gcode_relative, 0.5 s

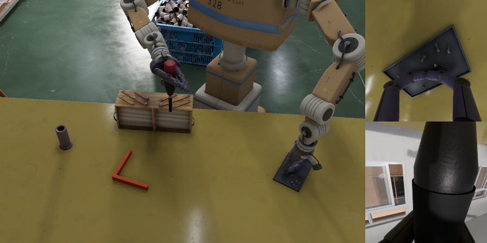R 614 102 1117, 64 77 0, -77 64 0, 0, tips 0 24 142, 0 31 158. L 395 463 761, -4 -8 -100, 87 -49 0, 0, tips 0 7 130, 0 -7 130. Base. Camera 1282 576 1781, -60 -39 -70, -56 83 1

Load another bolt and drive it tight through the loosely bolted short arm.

T1 M100 (thumb) 0.0 0.0 -2.0
T2 M100 (thumb) 0.0 0.5 -1.8
T2 M100 (index) 0.0 0.5 -2.1
